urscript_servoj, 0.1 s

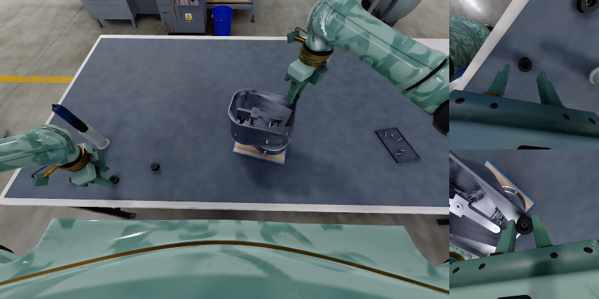R joints 77 36 -69 90 117 -123 52, 526 -205 965, 0 0 -100, 64 -77 0, 28. L joints 38 83 -67 121 85 -75 4, 306 394 817, 0 0 -100, 87 49 0, 48. Torso joints 338. Base. Head 1 62. Camera 130 1 1354, 46 1 -89, 2 -100 0
servoj([1.3495, 0.6312, -1.2024, 1.5690, 2.0335, -2.1397, 0.9066]) # right
rq_move(189) # right
servoj([0.6575, 1.4478, -1.1769, 2.1183, 1.4780, -1.3033, 0.0703]) # left
rq_move(144) # left
set_torso([0.338])
set_base([0.000, 0.000, 0.0000])
set_head([0.0203, 1.0870])

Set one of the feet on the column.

servoj([1.3419, 0.6249, -1.1998, 1.5571, 2.0203, -2.1324, 0.8956]) # right
rq_move(255) # right
servoj([0.6580, 1.4464, -1.1767, 2.1167, 1.4792, -1.3047, 0.0699]) # left
